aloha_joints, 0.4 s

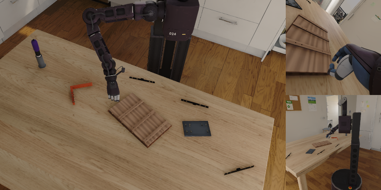R joints 21 86 -62 114 13 -17 65, 398 -328 72, 15 4 -99, 95 27 15, 2, tips 15 29 91, 15 50 91, 5 37 63, -8 34 55, -18 32 50. Torso joints 682. Base. Camera 1251 -240 1208, -62 4 -79, 0 100 6
[0.359, 1.500, -1.086, 1.992, 0.225, -0.299, 1.141, 0.02, 0.015, 0.029, 0.091, 0.015, 0.050, 0.091, 0.005, 0.037, 0.063, -0.008, 0.034, 0.055, -0.018, 0.032, 0.050, 0.682, 0.000, 0.000, 0.000]

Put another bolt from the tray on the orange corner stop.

[0.356, 1.502, -1.086, 1.986, 0.221, -0.289, 1.146, 0.02, 0.015, 0.029, 0.091, 0.015, 0.050, 0.091, 0.005, 0.037, 0.063, -0.008, 0.034, 0.055, -0.017, 0.032, 0.050, 0.682, 0.026, 0.090, -0.003]
